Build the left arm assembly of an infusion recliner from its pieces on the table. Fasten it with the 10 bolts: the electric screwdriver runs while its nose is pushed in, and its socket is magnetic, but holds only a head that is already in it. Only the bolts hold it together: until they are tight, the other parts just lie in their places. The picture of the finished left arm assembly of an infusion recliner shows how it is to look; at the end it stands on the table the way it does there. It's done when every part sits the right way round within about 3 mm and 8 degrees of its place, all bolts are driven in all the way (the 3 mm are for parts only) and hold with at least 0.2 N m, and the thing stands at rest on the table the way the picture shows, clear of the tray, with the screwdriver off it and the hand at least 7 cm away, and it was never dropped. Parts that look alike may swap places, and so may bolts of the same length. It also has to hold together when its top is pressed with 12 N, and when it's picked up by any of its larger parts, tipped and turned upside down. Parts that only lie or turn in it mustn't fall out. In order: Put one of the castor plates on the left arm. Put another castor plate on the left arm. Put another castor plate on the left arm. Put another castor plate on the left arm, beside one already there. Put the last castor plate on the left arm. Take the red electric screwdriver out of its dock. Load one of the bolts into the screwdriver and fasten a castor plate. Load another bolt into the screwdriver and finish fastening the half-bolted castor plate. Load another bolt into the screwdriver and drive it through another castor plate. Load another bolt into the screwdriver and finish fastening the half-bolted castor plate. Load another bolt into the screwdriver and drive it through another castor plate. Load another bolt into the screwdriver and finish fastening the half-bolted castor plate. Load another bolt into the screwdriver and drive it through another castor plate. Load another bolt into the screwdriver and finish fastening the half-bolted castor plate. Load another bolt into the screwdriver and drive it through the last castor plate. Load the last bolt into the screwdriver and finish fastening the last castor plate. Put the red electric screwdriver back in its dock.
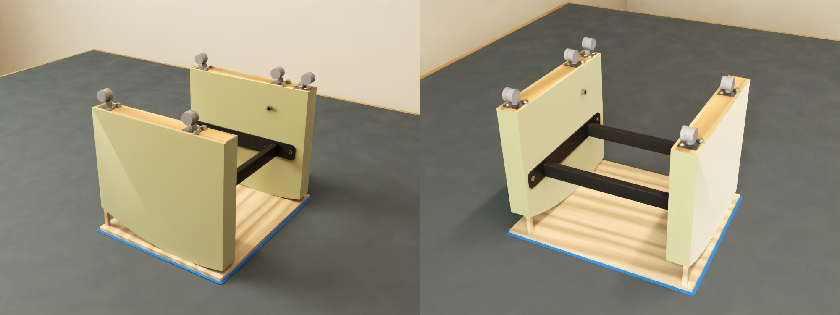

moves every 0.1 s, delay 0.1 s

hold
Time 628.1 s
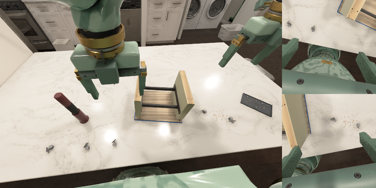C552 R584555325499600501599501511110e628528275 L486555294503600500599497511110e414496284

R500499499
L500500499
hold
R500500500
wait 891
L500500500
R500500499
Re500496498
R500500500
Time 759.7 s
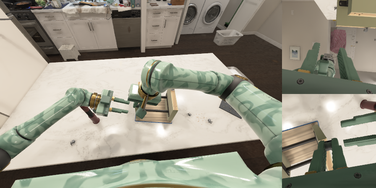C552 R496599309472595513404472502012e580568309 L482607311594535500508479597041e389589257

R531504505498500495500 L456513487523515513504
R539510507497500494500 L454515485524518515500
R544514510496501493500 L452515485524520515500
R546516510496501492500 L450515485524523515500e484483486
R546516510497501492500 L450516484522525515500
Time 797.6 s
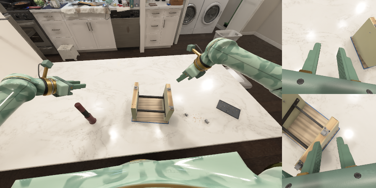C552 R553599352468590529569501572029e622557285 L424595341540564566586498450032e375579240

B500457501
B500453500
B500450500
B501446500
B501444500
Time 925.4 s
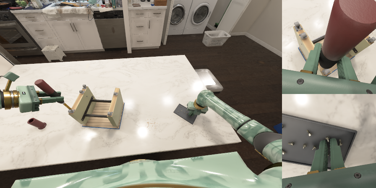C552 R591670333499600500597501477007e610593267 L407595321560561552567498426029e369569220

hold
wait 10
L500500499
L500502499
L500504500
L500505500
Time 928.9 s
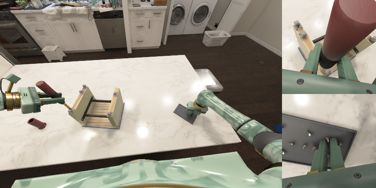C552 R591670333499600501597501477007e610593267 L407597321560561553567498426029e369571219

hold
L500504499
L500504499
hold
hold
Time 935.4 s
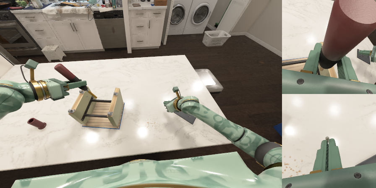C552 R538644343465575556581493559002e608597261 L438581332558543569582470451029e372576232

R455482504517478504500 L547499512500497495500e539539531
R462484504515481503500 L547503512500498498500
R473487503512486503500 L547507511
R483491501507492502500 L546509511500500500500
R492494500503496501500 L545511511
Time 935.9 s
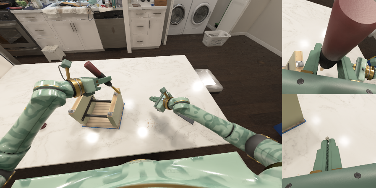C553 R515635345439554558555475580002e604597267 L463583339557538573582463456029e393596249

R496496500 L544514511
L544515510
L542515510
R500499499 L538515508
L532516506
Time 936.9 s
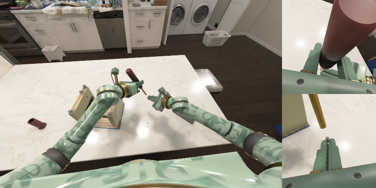C553 R512633346437552557552474581002e603597268 L499599348557538573582463456029e425608258

hold
L500500499
hold
L500499499
hold
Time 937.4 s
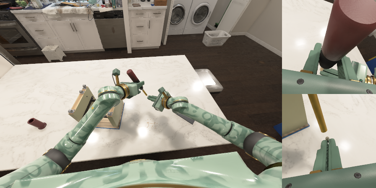C552 R512633346437552557552474581002e603597268 L499600348557538573582463456029e425608258

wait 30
R499498499
R498496499
R497495499
R497494500
R497494500
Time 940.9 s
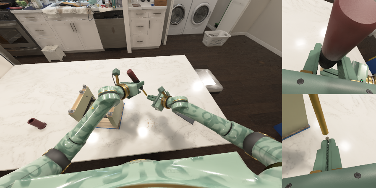C552 R511631345437552557552474581002e603597268 L499600348557538573582463456029e425608258

R498495499
R498496499
R499497499
R499498499502502500500
R500499499503505500500
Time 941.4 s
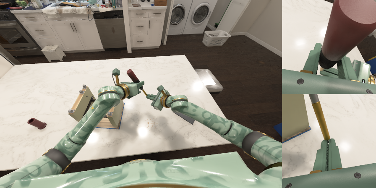C553 R510629345437552558552473581002e602597269 L499600348557538573582463456029e425608258

R500499499503506500500
R500498499503508500500
R500498500504509501500
R500498501505510501500
R500499500506512501500
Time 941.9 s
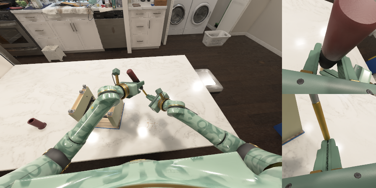C552 R510629345446548570564469571001e596605261 L499599348557539573582463456029e425608258

R500499500507514501500
R500499500507515501500 L500500499501500500500
R500499499507515501500
R500499499507514500500
R500499499507514500500
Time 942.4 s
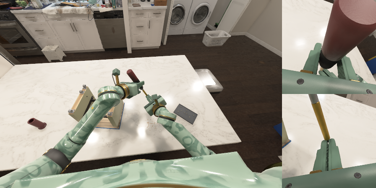C552 R510629345467537587580463546002e577614244 L499600348557539573582463456029e425608258

R500499499506512500500e466504479
R500499499505510500500
R500499499503506501500
hold
L500499500
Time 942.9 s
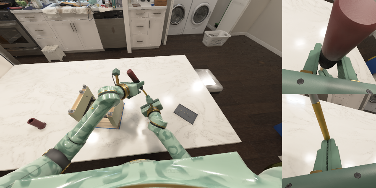C552 R511629345484530594587460528001e561616234 L499599348557538573581462456029e425608258

hold
hold
hold
hold
hold
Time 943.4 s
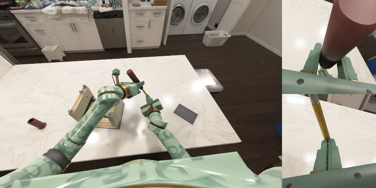C552 R510629345483530594587460528001e560616234 L499600348557538573581462456029e425608258

hold
hold
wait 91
R500500500500500500514
R500500500500500500510
hold
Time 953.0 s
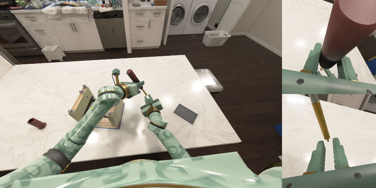C552 R510629345483530594587460528016e560616234 L499599348557538573582463456029e425608258

hold
hold
R500500499 L499496499
R501500498 L497493499
R503500494500500499500 L493489498
R505501490500499497506 L487485496500500501500
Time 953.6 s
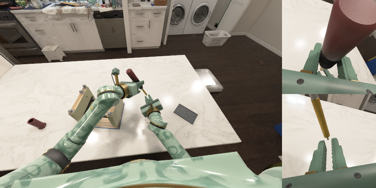C552 R510629345483530594587460528012e561616233 L499598348557538573582463456029e425608258

R510504488498497492500 L478482494500500503500
R516507489496495485505 L469483491500500504500
R523510491495491477500 L460485489500500505500
R527512494493487470504e547493520 L453487488500499506500
R529513496491484467500 L452488487499499507500
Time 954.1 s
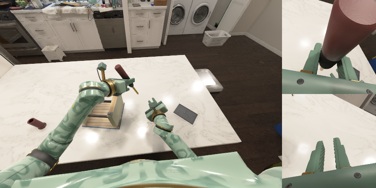C552 R518632340483538591573443538018e572615233 L484590344555541573584468456029e413604258

R531514497490482465500 L451489487499500508500
R531513498490479465500 L451489487500500508500
R531512498490477467500 L451490486500500507500
R532513497490475468500 L450493485499500507500e460473474
R531513497489474470500 L450496485499500507500
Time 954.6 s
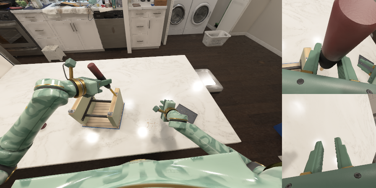C553 R534640338486564576507424565022e598607248 L458584336548549573588479457029e389592249

R531513497489473471500 L449499485499500507500
R531513496489471473500 L449502485499500508500
R532512496488469475500 L448503485499500508500e472458461
R532511497488468477500 L450502485499500507500
R532511497488467479500 L454503486499500507500
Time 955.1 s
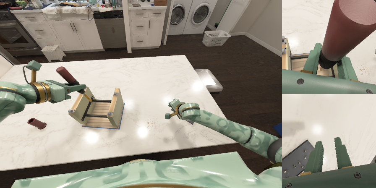C552 R552648335490584554436453561022e615589263 L430584328541556572590490457029e370573230

R532512496487466481500 L460505488499500506500e495481472
R531511496487465483500 L470508491500500505500
R532511496487463485500 L479511494
R531511496486463487500 L490510497499499502500
R531510496486463489500 L497508499
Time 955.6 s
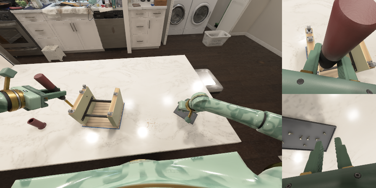C552 R569654333495596528401492510022e622576271 L411588322536561571590498456029e368565215

R529511496487465492500 L499504500500500500500
R527513495488468494500
R519513496491476496500
R513512498494483498500
R506511499497491499500
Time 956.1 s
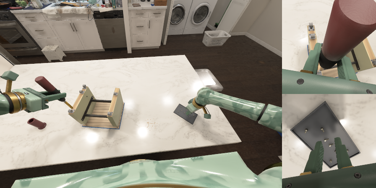C552 R584661331500600504413502451022e621574275 L410591322535561571590498457029e368566215

R502508499499497499500
hold
hold
hold
hold
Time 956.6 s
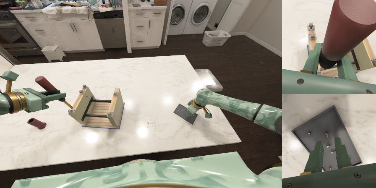C552 R586665331501600501417501444022e619575276 L410591322535561571590498457029e368566215

hold
hold
hold
hold
hold
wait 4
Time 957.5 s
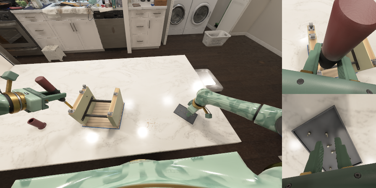C552 R586665331501600501417501444022e619575276 L410591322535561571590498457029e368566215

hold
hold
hold
hold
hold
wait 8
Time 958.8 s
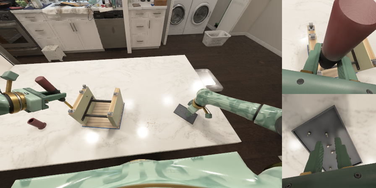C552 R586665331501600501417501444022e619575276 L410591322535561571590498457029e368566215

hold
hold
hold
hold
hold
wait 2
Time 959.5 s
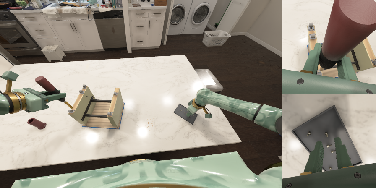C552 R586665331501600501417501444022e619575276 L410591322535561571590498457029e368566215

hold
hold
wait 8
L500500500
L500502500
L500503499
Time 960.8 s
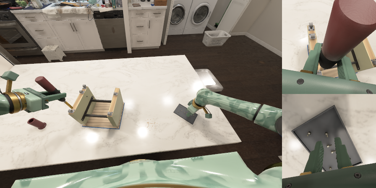C552 R586665331501600501417501444022e619575276 L410591322535561571590498457029e368566215

L500503499
L500504499
L500503500
L500502500
hold
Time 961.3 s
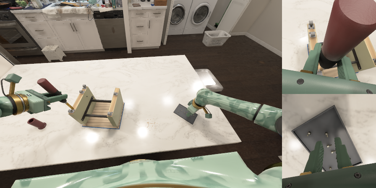C552 R586665331501600501417501444022e619575276 L410593322535561571590498456029e369567214

hold
hold
hold
hold
L500499499
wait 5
R501502500500500500485
R501505500500499500500
